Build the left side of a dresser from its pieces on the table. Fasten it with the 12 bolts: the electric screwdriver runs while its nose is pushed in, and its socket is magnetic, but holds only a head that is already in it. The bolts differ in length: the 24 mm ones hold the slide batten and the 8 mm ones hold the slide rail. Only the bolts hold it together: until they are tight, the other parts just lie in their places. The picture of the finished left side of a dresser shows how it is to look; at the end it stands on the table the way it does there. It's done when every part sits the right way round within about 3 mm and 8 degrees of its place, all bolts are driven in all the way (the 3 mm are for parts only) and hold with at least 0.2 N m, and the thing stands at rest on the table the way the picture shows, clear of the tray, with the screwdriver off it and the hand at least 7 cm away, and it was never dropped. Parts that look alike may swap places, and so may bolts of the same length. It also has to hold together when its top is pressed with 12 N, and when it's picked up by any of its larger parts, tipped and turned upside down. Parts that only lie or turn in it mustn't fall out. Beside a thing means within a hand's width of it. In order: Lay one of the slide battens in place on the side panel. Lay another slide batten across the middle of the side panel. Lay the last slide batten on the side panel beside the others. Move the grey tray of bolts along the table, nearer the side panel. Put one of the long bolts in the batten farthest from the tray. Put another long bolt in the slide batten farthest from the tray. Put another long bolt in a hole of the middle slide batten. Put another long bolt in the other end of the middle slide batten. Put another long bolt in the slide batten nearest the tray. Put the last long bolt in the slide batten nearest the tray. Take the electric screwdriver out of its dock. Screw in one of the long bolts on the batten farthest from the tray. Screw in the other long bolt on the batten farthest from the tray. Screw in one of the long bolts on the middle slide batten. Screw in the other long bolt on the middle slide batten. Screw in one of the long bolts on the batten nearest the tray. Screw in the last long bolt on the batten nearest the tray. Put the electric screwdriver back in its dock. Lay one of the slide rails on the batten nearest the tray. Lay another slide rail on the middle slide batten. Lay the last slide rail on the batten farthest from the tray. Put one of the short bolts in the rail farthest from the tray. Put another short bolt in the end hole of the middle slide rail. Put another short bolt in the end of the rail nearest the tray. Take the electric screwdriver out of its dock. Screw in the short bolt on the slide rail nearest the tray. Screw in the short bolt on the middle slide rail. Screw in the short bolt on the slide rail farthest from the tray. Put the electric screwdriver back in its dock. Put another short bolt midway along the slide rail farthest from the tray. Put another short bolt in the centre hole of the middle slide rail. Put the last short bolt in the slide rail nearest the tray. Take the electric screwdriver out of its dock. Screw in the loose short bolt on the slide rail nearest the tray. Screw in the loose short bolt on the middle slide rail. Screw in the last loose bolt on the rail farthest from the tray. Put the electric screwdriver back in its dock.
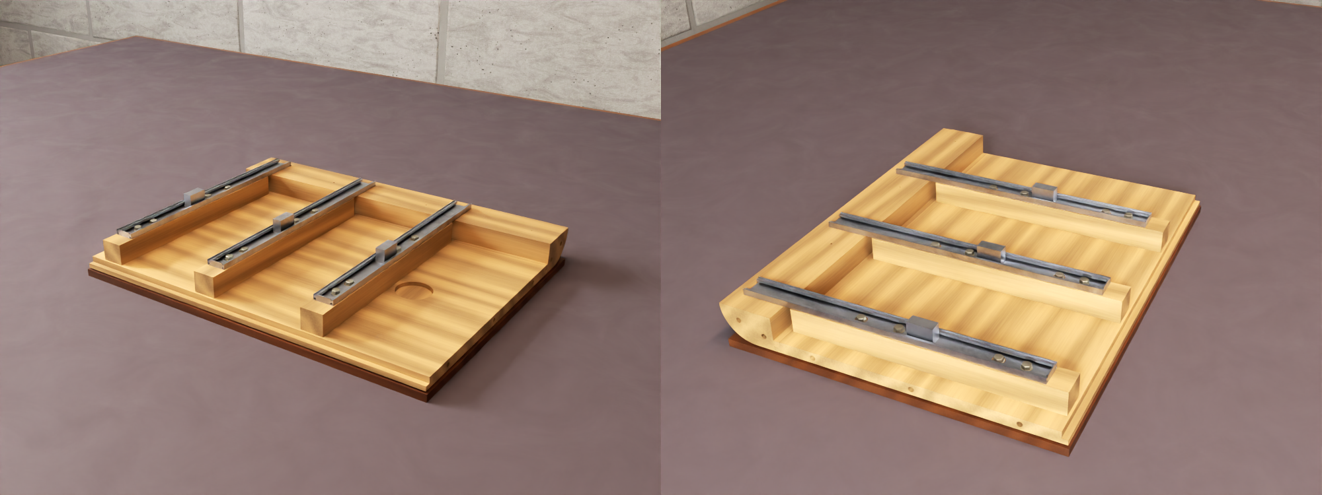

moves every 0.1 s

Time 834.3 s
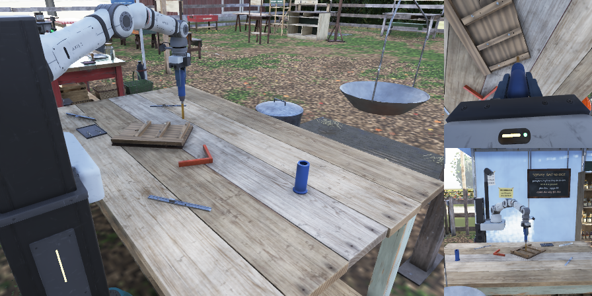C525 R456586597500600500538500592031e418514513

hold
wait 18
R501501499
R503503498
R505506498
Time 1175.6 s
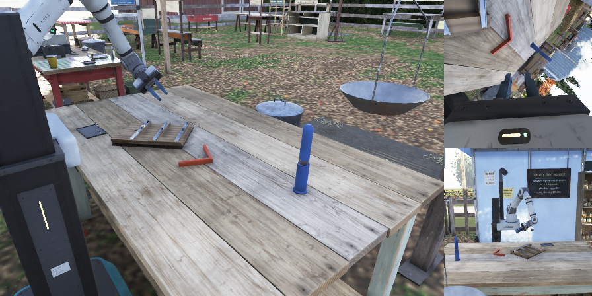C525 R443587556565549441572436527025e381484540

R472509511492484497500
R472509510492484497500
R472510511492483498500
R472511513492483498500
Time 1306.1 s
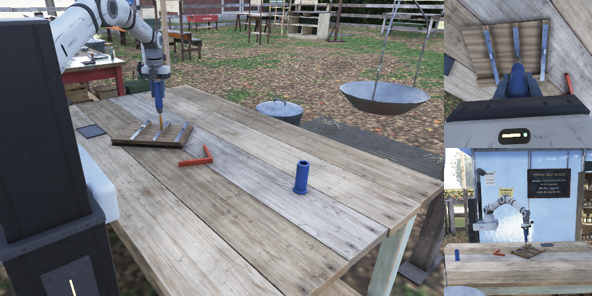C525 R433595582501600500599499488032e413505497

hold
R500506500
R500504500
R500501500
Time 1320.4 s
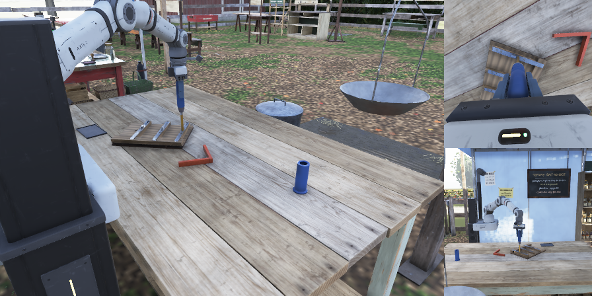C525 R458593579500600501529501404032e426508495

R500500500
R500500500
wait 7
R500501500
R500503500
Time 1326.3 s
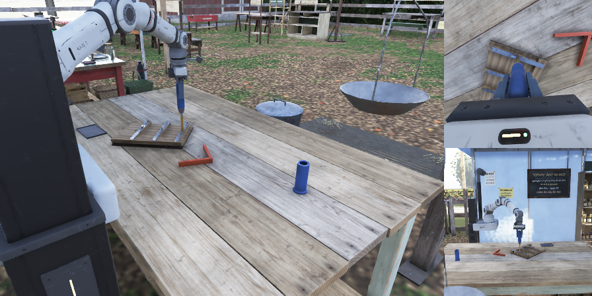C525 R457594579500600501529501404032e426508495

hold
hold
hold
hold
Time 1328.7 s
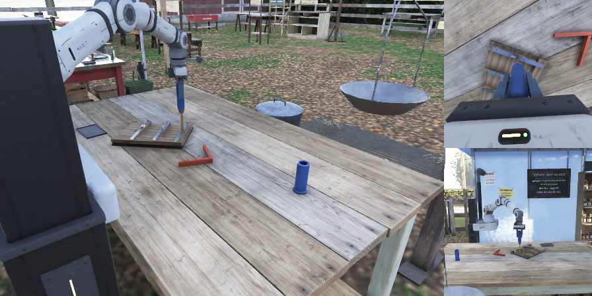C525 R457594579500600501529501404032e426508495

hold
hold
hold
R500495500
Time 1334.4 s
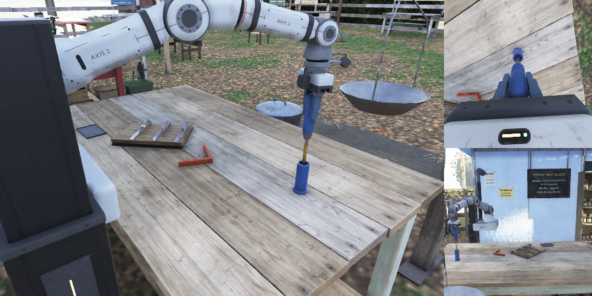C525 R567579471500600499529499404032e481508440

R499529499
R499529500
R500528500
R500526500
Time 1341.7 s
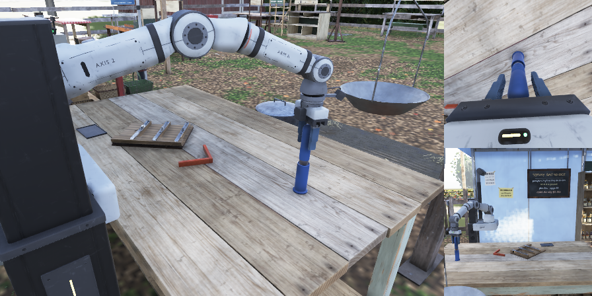C525 R567601471500600500529500404052e483516440

R500485501
R500478500
R501471500
R501468500
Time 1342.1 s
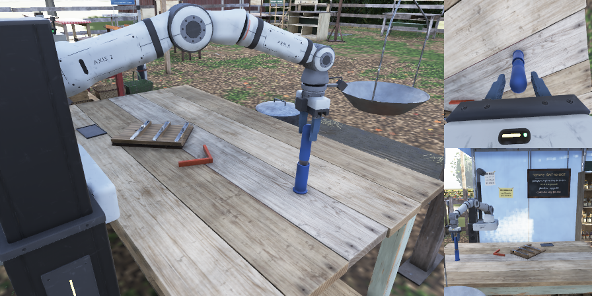C525 R567592471500600500529500404052e482512440

R501469500
R500474499
R500482499
R499489500
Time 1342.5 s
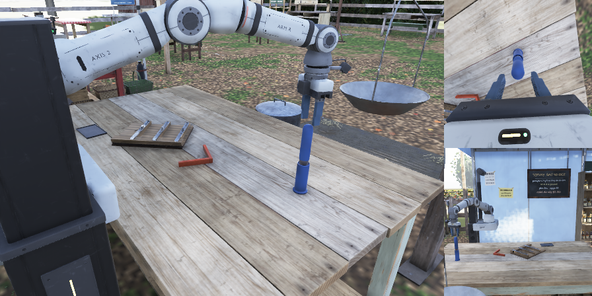C525 R567581471500600500529500404052e481509439

hold
hold
R500500500
hold
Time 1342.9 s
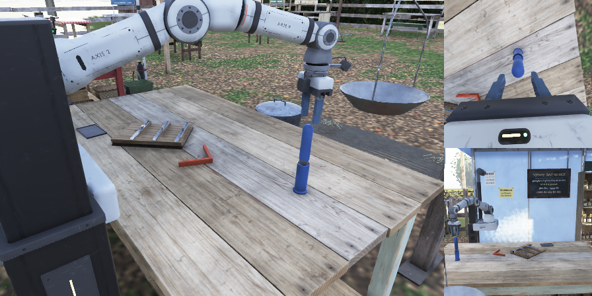C525 R567580471500600500529500404052e481508439

hold
hold
hold
hold
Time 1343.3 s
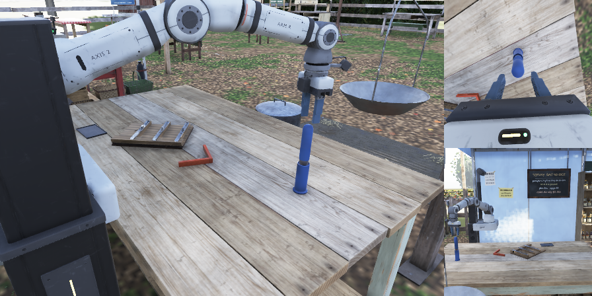C525 R567580471500600500529500404052e481508439

hold
hold
hold
hold
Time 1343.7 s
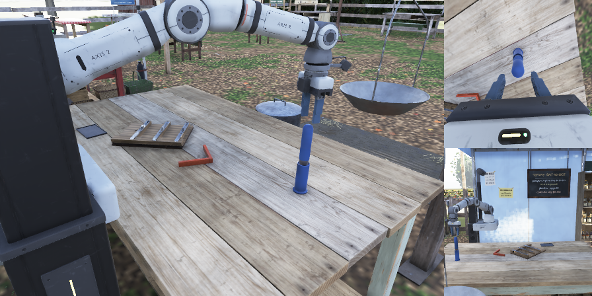C525 R567580471500600500529500404052e481508439

done
